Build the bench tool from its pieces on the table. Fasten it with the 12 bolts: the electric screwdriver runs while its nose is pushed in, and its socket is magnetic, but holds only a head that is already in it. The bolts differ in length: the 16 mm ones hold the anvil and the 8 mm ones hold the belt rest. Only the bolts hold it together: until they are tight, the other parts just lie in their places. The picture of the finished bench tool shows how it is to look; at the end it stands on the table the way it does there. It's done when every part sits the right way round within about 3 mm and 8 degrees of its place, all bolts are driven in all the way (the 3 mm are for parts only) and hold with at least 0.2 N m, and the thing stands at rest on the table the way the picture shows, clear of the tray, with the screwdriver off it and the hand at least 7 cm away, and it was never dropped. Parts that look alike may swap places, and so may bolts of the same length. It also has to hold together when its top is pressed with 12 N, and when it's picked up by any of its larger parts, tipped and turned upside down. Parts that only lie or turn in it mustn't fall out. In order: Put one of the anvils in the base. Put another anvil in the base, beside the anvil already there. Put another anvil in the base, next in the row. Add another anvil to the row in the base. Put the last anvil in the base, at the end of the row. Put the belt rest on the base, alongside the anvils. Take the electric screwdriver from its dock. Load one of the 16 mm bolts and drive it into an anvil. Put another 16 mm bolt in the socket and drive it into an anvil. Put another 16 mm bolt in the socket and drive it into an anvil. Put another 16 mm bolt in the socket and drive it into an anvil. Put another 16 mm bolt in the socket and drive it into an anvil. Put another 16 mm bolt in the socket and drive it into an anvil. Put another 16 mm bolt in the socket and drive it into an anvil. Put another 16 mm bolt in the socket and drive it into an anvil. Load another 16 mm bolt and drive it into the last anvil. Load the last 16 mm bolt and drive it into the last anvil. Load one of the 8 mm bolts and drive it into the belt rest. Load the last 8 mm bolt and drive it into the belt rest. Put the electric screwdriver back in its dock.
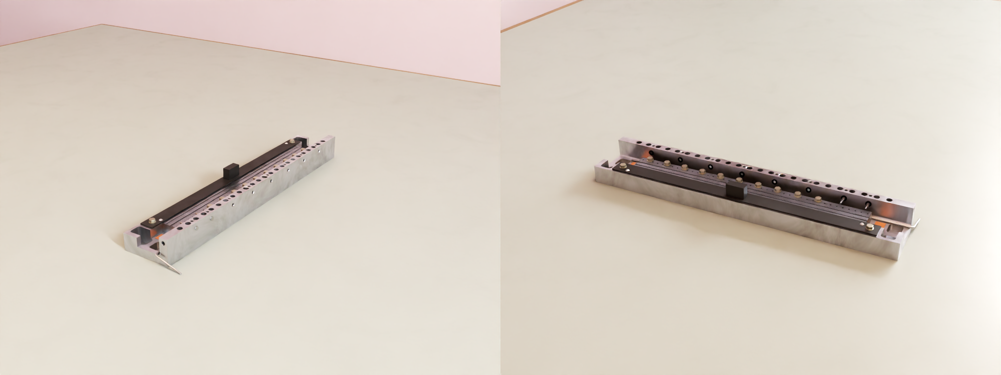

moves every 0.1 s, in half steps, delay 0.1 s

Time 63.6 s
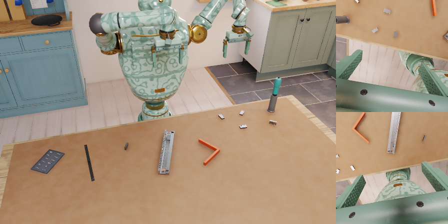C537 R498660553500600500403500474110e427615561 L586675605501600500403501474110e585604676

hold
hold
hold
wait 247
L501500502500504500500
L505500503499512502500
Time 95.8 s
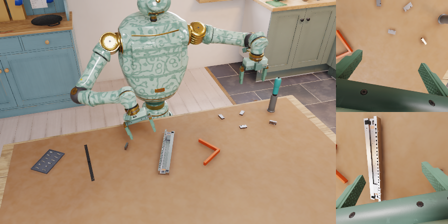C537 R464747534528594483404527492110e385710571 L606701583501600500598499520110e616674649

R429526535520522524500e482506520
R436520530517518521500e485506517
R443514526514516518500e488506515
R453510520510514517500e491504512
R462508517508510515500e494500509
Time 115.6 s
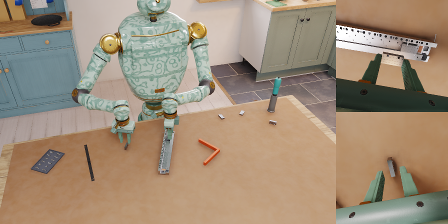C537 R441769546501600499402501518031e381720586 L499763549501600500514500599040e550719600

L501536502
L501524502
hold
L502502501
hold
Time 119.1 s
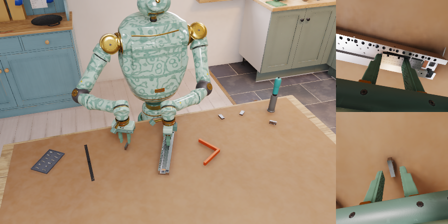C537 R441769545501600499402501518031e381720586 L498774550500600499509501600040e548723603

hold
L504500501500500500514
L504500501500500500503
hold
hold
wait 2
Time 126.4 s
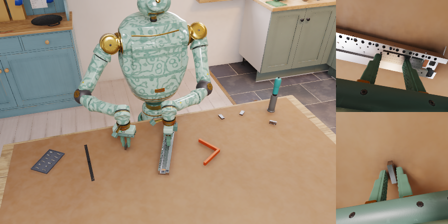C537 R441776546500600500402500519019e383723589 L498774550500600499509501600043e548723603

hold
hold
R500498500498500499488
hold
R500500500500500500500
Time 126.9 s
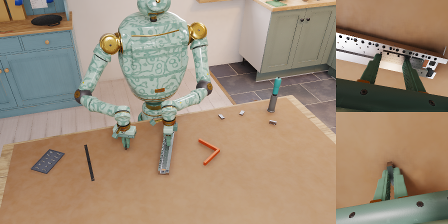C537 R442777546501600499402501518009e383723589 L498774550500600499509501600043e548723603

hold
R500500500500500500497
hold
hold
hold
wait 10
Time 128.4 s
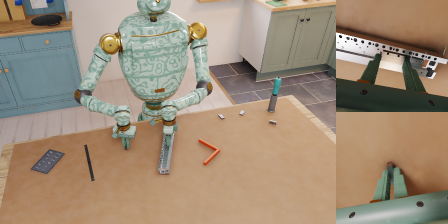C537 R442777546501600499402501518009e383723589 L499774550500600499509501600043e548723603

hold
hold
hold
hold
hold
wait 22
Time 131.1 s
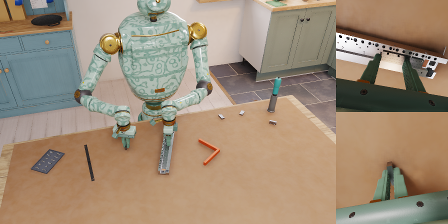C537 R442777546501600499402501518009e383723589 L499774550500600499509501600043e548723603

hold
hold
hold
hold
hold
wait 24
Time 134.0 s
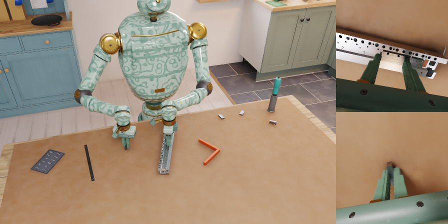C537 R442777546501600499402501518009e383723589 L499774550500600499509501600043e548723603

hold
hold
hold
hold
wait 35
R500488500 L500488500
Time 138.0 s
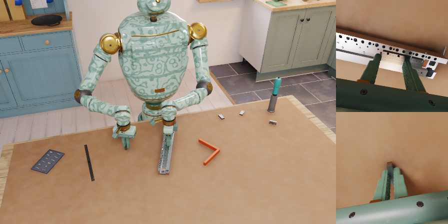C537 R442777546501600499402501518009e383723589 L499774550500600499509501600043e548723603

R502472501 L498472499
R502454501500498500500 L497456497501490502500
R504442499500492500500 L497444497504478507505
R511440499501476498500e498484477 L495442495507462514500
R519446497499458496500 L496452493511450520500
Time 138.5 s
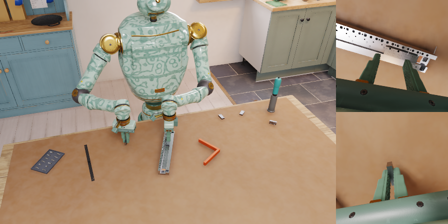C537 R442766545501600499401501514009e382720586 L498763550496600500498500600048e550721601

R522456496497446495500 L496464493515442521500
R522466496497442495500 L496470493517442521500e506496500
R524472496498440493500 L494474492518442519500
R523476498496440493500e512504493 L491476494520442518500
R523478498493442494500 L493474494524444519500
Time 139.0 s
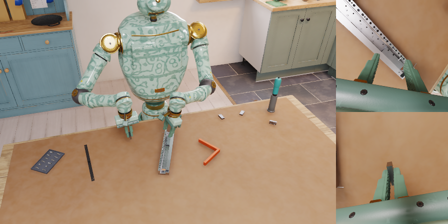C537 R448756544507600499408506462009e383717581 L496754547475597506448481584048e552719600

R526480497493442494500 L494474492526444519500
R526480497493442494500 L496474491528446518500
R526480497493442496500e520508495 L496474491531448517505
R526478497491442495500 L496474491533448515500
R524478496491442495500 L496474491535450516503e505496497
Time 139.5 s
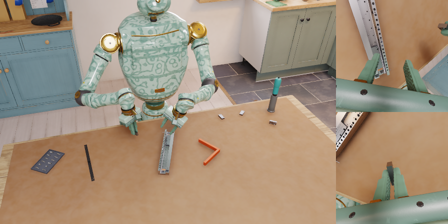C537 R455751543513599498442506419009e388719579 L495748545455588513421453540053e555717599

R523478498489442495500 L494474492537450516500
R526480497489442495500 L492474492540452515500
R525482499489442495500e523508498 L494474490542454513500
R525482499487442494500 L496474491544456512500
R526480497486442496500 L496472491544456512500
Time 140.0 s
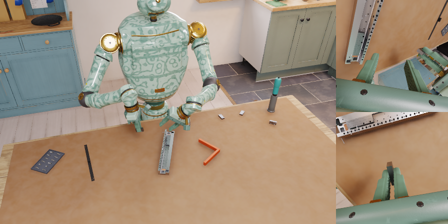C537 R462746543519598497493498400009e393720577 L493741542436575518423439481051e557715598

R526478497486442496500e523506490 L496472491546458513503
R526478495485442496500 L498472491548462513500
R526478497485442496500 L498472491551464512500
R526478497485444496500e526504495 L496472493551466510500
R526478497483444495500 L496472491553468510500
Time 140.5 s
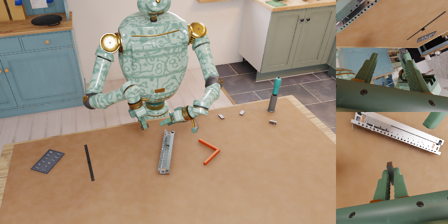C537 R469740541525597496546484413009e399721575 L493734540421558522446453430054e560712596

R524478496480444497500e517496490 L496472491555470511500
R522478496480444497500 L494474492555472511505
R524478496482444497500 L483482495552476508500
R526478497480444497500 L469490500548482507497e480506497
R523482498482452497500 L464498505531488506500
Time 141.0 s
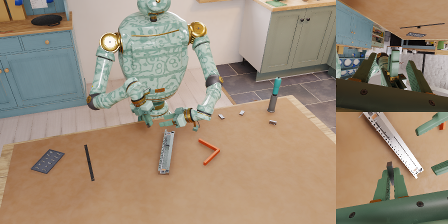C537 R476734540531595494583470452009e404721572 L490728537411539525471493405056e560709594

R515486500488464499500 L467506508512494503500
R508490502492478498500 L478504506502498501500
L491502504
hold
R500500500
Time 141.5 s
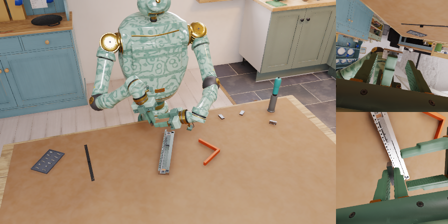C537 R479732540534594493591466476009e408722572 L484729538409534525475502403056e556711594

hold
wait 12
L499500502500500500503
L495502503
L491504502500500500493
L484506504
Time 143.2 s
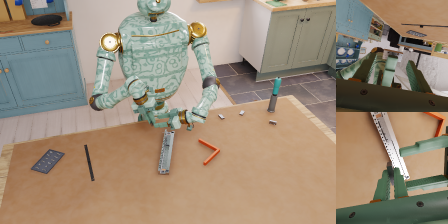C537 R479732540534594493591466475009e408722572 L483729539409534525475502403054e556712594

L480508505501500498500
L482506505
L486504505
hold
L498500501498500499503
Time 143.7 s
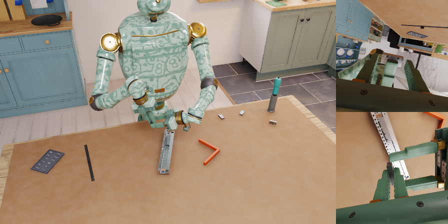C537 R479732540534594493591466475009e408722572 L479731539410535525474503403051e554712594

L500500500498500499483
hold
hold
L499498502
hold
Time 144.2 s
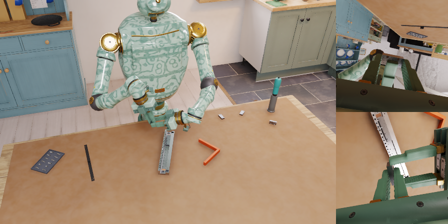C537 R479732540534594493591466475009e408722572 L479731539410536525474502403039e553712594

hold
L500498500500500500493
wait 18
R499500502499500502514
R499500502499500502512
hold
L499500502
R500496500 L499502502
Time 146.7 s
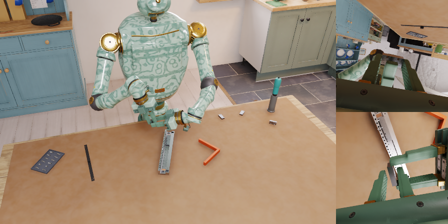C537 R479732540533594493591466475021e408721571 L479731539410535525474502403040e553712594

R495484503 L506516502498502499500
R488474505502502501500 L512530501492504498500
R478474511508518502500 L512532501472510495500
R472484519514536504500 L510530501452518493500
R475502524517548505500e467478493 L510524501444524491500
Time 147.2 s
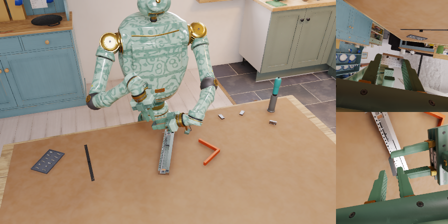C537 R476728541532594493589468469021e403717568 L481736539411539525471493405039e553713595

R479518523519556505500 L510520501442528491500
R479526525521558508500 L510516503445530489500
R477528525518560509500e474488503 L510516503447532490500
R475530524516560509500 L508518502447534490500
R477530525516560509500 L508518502449536488500
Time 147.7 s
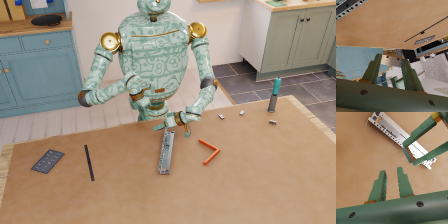C537 R470732547523597495563481425021e395712567 L484742540422559521445452431039e553714595

R479530525514560508500e481494503 L508518500452538487500
R479530523512560508500 L508518500454540487500
R479532525512560509500 L510516503456542488500
R476530527512562509500e484494506 L510514503456544488500e489502501
R479528525510562509500 L510516503458546487500
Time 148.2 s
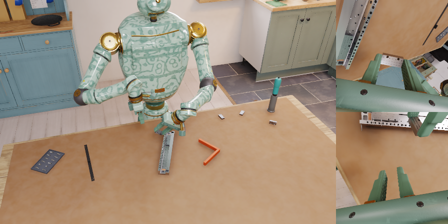C537 R464741554513599497512495401021e389710569 L486747540437575517423439482039e552714595

R481528524508562510500 L510516503460548485500
R481530524506562510500e493500502 L510518501462548486500
R483530526506560510500 L510516501465550484500
R486524521504548507500 L512516503467552483500
R488514513502532507500 L512514503469552483500
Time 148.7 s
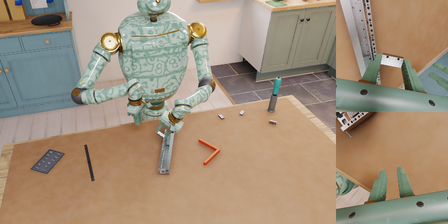C537 R458750560504600499456501410021e386710570 L489751540454588512421454540039e550714595

R494508509501516504500 L512514501471552484500
L510514501474554483500
L510516501476556481500
R500498500 L512516501478556482500
L512516501482556481500
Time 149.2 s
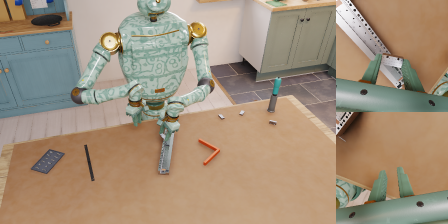C537 R457752562500600500443500418021e386709570 L492756540474596506448481583039e549714594

L513518499483558479500e486500498
L512522501485558479500
L512528503489556480500
L510538503492542483500
L506546502495528488500
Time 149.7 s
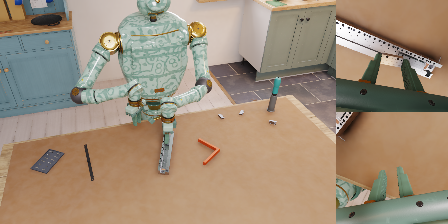C537 R457752562500600500443500418021e386709570 L495762540495600500497500600039e546714594

L502538501
L502526501
L501514502500500500500
hold
L500498500
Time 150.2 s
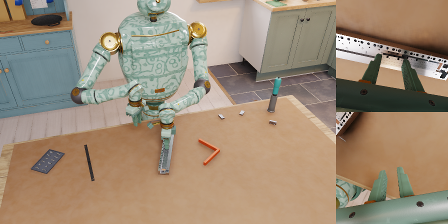C537 R457752562500600500443500418021e386709570 L496771540500600498510502599039e544715595

L500498500
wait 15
L500500500
L498504499499500502500
L498506499
L500508500
L500506500
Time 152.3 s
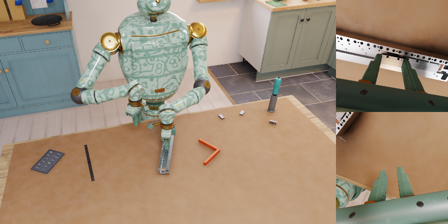C537 R457752562500600500443500418021e386709570 L496772540499600499510502599039e544716595

L502504501
L501504502
L501504502
L499504502
L501502502
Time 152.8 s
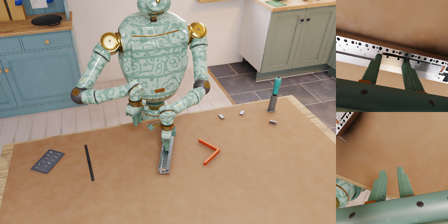C537 R457752562500600500443500418021e386709570 L496773540499600498510502599039e544716596

hold
hold
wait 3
L500500500500502500514
L500500500500502500503
L499500502500500500500
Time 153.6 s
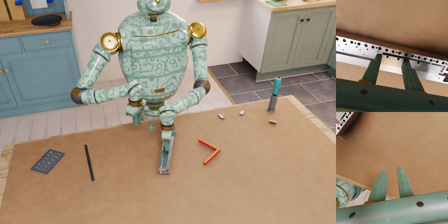C537 R457752562500600500443500418021e386709570 L496774540499600498511502599048e544716596

hold
hold
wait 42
L500494500
L500478500
L503460503500498500500
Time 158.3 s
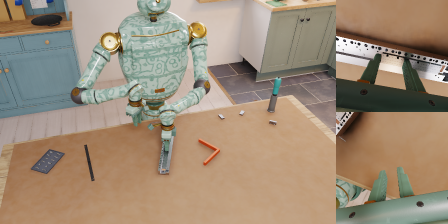C537 R457752562500600500443500418021e386709570 L496773541499600499511501599042e544716596

L512444509500490500500
L529446522500478500505
L559470541502460501500
L582492557502446501500
L590500564502438499500
